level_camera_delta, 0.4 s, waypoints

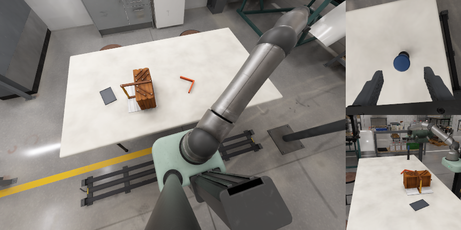R 617 512 620, 28 96 4, 16 -1 -99, 62. Base. Camera 803, 0 91 40, 100 0 0

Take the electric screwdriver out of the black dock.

R522517506500488502500 B500500500
